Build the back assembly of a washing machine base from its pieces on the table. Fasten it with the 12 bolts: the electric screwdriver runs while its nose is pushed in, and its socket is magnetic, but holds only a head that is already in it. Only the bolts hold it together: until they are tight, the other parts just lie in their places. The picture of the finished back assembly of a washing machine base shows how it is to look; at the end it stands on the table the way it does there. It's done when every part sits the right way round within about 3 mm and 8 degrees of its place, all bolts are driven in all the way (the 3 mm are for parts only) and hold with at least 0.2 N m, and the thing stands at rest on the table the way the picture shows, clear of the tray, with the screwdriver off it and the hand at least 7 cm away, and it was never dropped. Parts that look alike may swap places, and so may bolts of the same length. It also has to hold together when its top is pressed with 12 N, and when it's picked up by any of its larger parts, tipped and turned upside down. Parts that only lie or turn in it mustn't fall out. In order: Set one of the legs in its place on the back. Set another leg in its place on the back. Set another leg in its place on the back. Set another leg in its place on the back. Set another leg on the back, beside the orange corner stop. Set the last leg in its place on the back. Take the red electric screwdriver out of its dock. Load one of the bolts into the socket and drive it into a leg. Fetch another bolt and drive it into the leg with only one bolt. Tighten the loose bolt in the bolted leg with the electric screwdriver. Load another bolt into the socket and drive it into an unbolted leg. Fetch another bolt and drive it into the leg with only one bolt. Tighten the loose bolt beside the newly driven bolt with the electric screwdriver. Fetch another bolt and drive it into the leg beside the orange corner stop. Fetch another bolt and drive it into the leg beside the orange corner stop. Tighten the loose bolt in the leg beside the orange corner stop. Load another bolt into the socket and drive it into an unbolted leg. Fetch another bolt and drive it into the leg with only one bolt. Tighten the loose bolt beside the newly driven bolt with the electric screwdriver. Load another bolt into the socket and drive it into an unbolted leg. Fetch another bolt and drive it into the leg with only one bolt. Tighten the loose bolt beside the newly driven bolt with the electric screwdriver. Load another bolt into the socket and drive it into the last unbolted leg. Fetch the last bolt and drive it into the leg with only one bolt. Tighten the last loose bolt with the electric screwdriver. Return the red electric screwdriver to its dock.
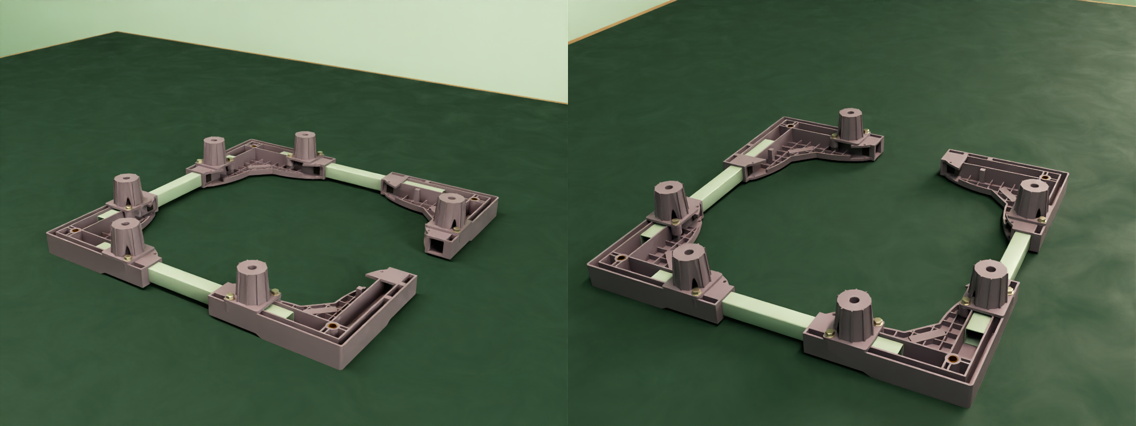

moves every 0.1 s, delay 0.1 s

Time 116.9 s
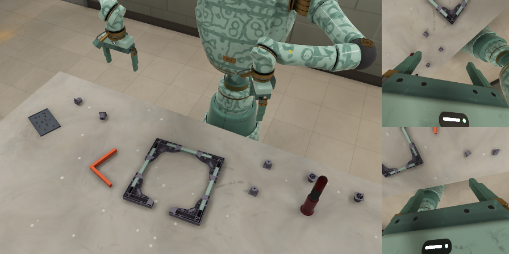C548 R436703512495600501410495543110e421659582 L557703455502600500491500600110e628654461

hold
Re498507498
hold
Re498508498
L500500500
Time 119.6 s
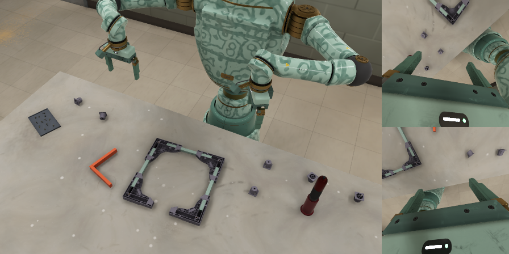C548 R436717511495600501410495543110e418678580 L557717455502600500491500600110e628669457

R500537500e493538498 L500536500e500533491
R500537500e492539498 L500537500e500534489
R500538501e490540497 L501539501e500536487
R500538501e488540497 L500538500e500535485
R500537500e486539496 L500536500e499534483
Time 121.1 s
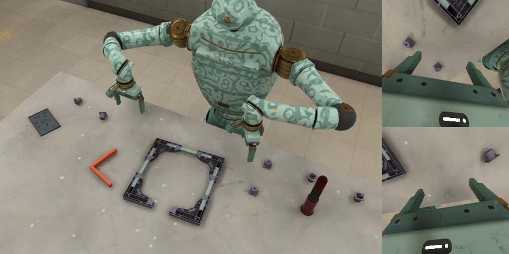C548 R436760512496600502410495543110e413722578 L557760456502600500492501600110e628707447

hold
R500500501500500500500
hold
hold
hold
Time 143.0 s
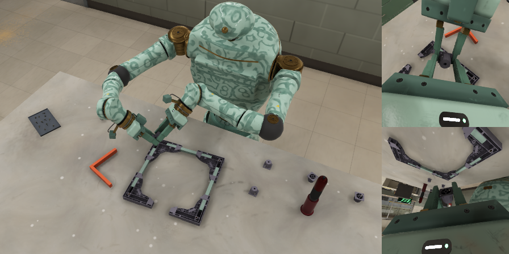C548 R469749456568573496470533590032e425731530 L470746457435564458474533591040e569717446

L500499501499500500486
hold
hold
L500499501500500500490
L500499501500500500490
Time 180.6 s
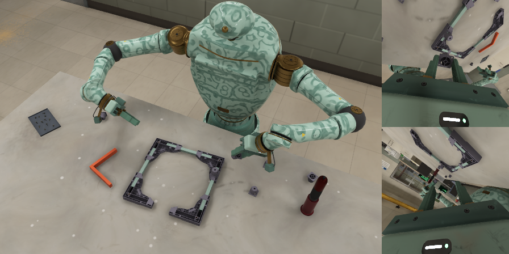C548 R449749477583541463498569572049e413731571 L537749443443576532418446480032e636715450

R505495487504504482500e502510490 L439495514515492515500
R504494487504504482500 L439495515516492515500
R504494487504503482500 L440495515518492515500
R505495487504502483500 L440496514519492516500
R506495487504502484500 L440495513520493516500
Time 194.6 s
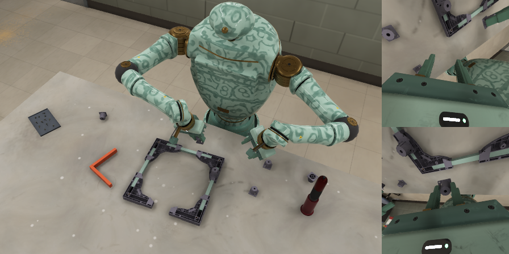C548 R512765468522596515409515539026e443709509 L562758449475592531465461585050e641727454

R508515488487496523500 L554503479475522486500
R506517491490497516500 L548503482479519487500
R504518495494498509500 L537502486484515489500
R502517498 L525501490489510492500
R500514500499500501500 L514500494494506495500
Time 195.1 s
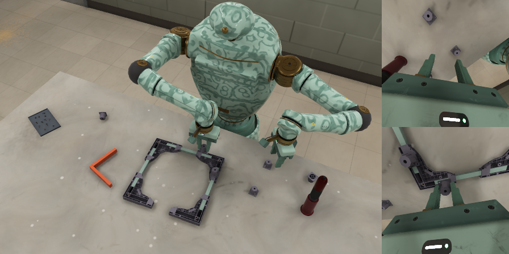C548 R514774464495600501406495534026e454705502 L584759440500600502489498599050e651722461

R500510501
L501500500499501499500
L500500501
hold
hold
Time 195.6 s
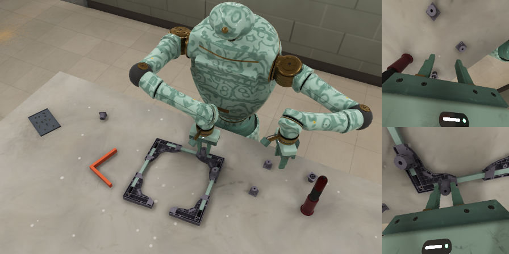C548 R514776464495600501406495534026e454706502 L585759440502600500492500600050e651721461

R500500500
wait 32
R500500501
R499502501
R499504500
R499505500
R499504501
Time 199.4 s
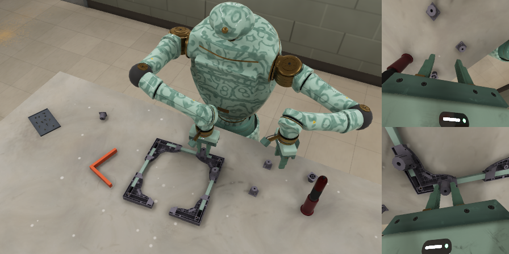C548 R514778464495600501406495534026e454707502 L585759440502600500492500600050e651721461

R500503501500500499500
R500503501
R500502500
R500502500
R500502500
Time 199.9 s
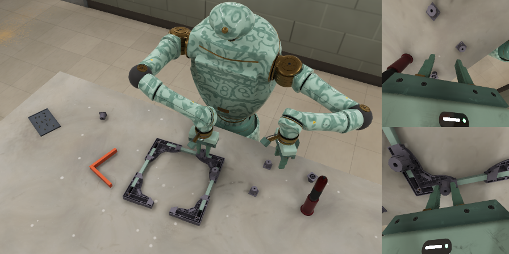C548 R514780464496600501406496534026e454709502 L585759440502600500492500600050e651721461

R500502501
R500499501
hold
hold
hold
hold
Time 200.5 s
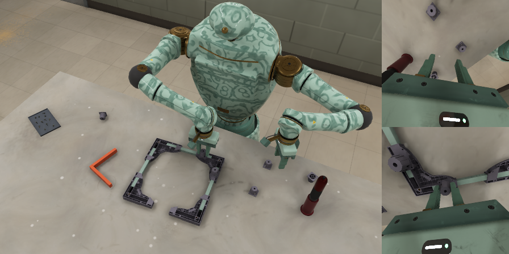C548 R514779464496600501406496534026e454708502 L585759440502600500492500600050e651721461

R500500500
R500500500500500500514
R500499500500500500503
R500499500500500500506
hold
R500500501
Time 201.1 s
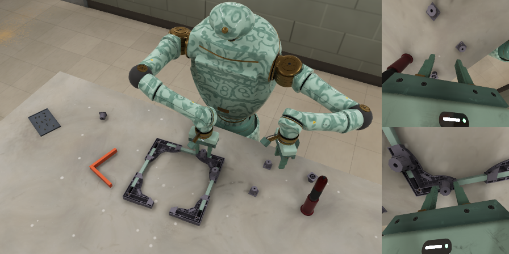C548 R514779464496600501406496534040e454708502 L585759440502600500492500600050e651721461

hold
R500500501500500500504
hold
R500496500
R500492500
R500486501
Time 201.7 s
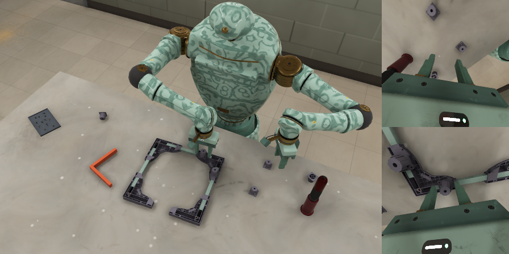C548 R514779464496600501406496534044e454708502 L585759440502600500492500600050e651721461

R501481502
R501477502
R500476501
R500482501
R500491500
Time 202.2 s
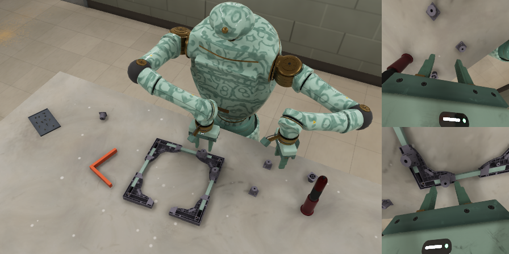C548 R514768464496600501406496534044e453701503 L585759440502600500492500600050e651721461

hold
hold
hold
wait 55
R497499502500502500500
R492499504500506500500
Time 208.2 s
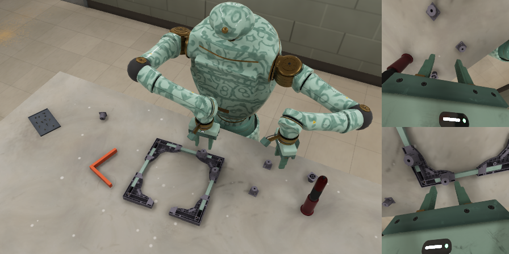C548 R514767465496600501406496534044e453701503 L585759440502600500492500600050e651721461

R483499509500512501500
R472498515501519501500
R463498521502526500500
R456499525502531500500
R452500527502534501505
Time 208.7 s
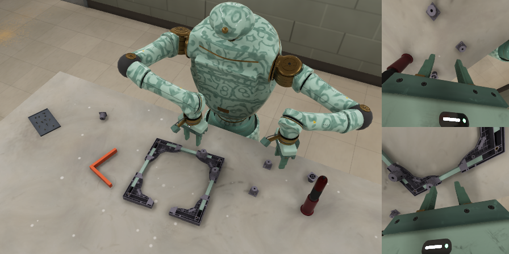C548 R498767473497600504425495566044e439702513 L585759440502600500492500600050e651721461

R451500527503534502500
R451500526503534502500
R449500526503535502500
R448501526502535502503
R449500527502534502500
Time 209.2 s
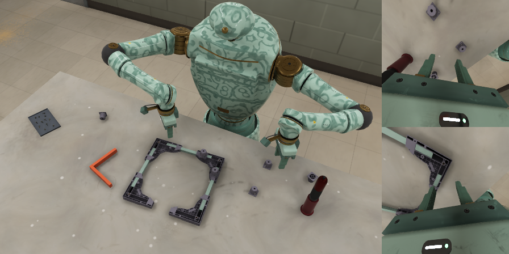C548 R472767486499600509479491597052e421704535 L585759440502600500492500600050e651721461

R450500527503535503500
R450500527503535503500
R450500527503535503500
R449499527502534503500
R449498527502535504500
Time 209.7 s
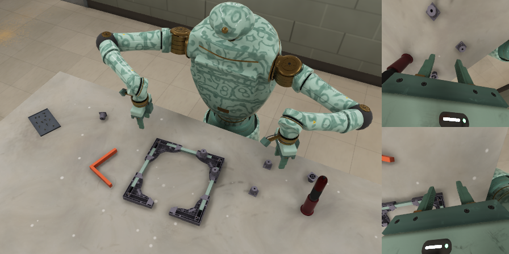C548 R446767500502599513540487591052e412707560 L585759440502600500492500600050e651721461

R450498525503534504500e497501538
R450498525503535504500
R449498526503535505500
R448500528503535505500
R448499527502534505500
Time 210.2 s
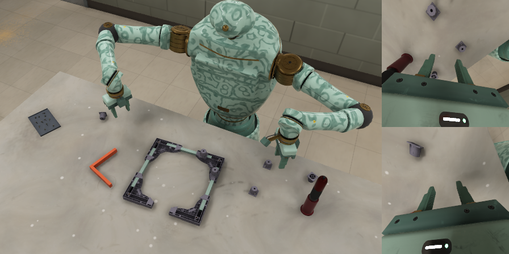C548 R420767513504599515586489550052e412709578 L585759440502600500492500600050e651721461

R452501526502532505500
R457505522502528505500
R467510517502522504500
R477514513501516503500
R487514509501509502500
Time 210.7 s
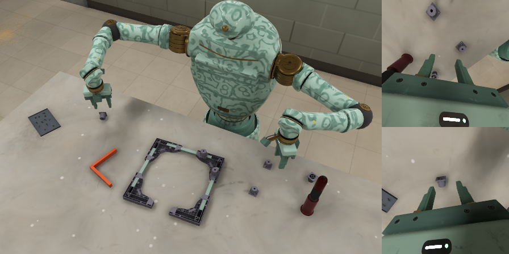C548 R400770524505599516600494506052e413712587 L585759440502600500492500600050e651721461

R495511505
R499508502
hold
hold
hold
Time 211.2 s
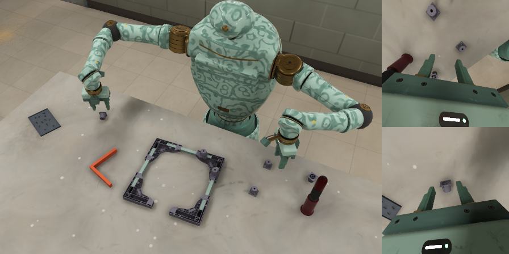C548 R399774525505599516600495503052e413712587 L585759440502600500492500600050e651721461

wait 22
R500501501
R500503502
R500507502
R500511502499501500500
R500514503
R501516504
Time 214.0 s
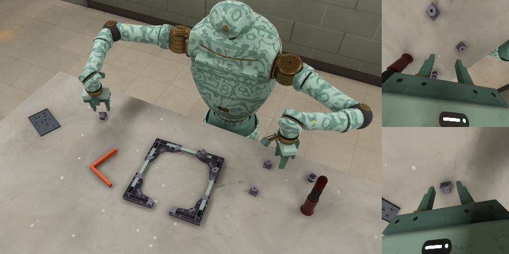C548 R399778526505599516600495502052e413714588 L585759440502600500492500600050e651721461

R501515503
R500513503
R500509502500500500500
R500506501
R500503500
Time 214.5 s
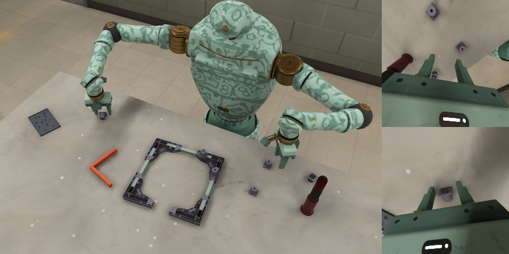C548 R399785527505599516600495502052e413715588 L585759440502600500492500600050e651721461

hold
hold
R500499500500500500488
hold
R501500500
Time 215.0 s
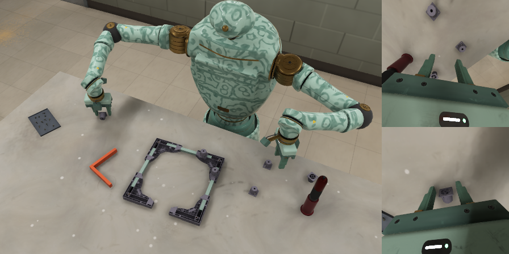C548 R399785527505599516600495502040e413715588 L585759440502600500492500600050e651721461

R501500501
hold
hold
R500499500500500500487
hold
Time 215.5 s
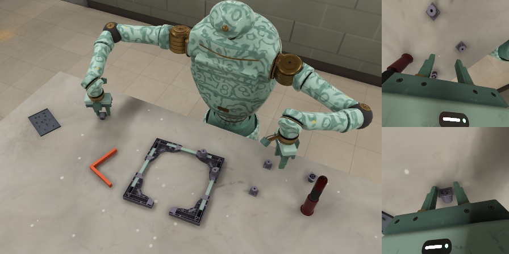C548 R399785527505599516600495502040e413715588 L585759440502600500492500600050e651721461

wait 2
R500500501500500500490
R500500501500500500490
R500499501500500500490
hold
R501499500
R501500500
hold
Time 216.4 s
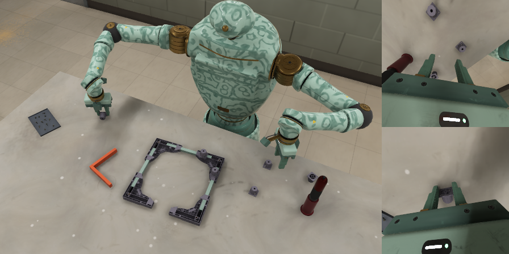C548 R399785527505599516600495502032e413715588 L585759440502600500492500600050e651721461

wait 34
R500498500 L499499500
R500494500 L496498500500500501500
R500488500 L491496499501501502500
R501481499 L483493498502501504500
R504475496500499498500 L475490496502501505500
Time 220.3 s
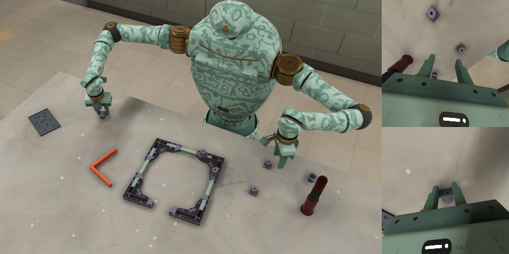C548 R399782527505599516600495503032e413714588 L582758439500600501493499600050e649721459

R510473490499496495500 L469488495502502506500
R518474484498492492500 L465487495503502507500
R529479476497488488500 L464485495503502507500
R536485470496485485500 L463484497503502507500
R540491465494484483500e497495472 L463484498502502507500
